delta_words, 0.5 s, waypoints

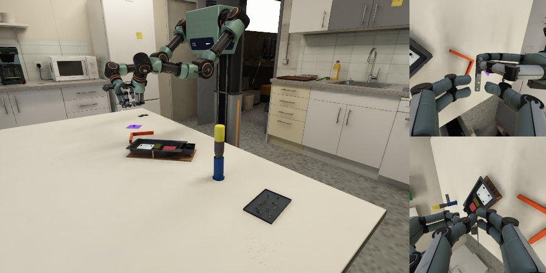R -399 247 1140, 47 67 -58, -42 74 52, 0, tips 0 -9 145, 12 5 147, -12 5 147. L -358 227 1133, -38 79 49, -49 -62 61, 21, tips 0 20 130, 12 -18 131, -12 -18 131. Base. Camera 1221, 0 35 94, 100 0 0

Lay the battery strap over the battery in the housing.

R right 0t500508496i500493497m500492496 L left 10 down 26 away 17 close 1t500500500i500500500m500500500 B500500500
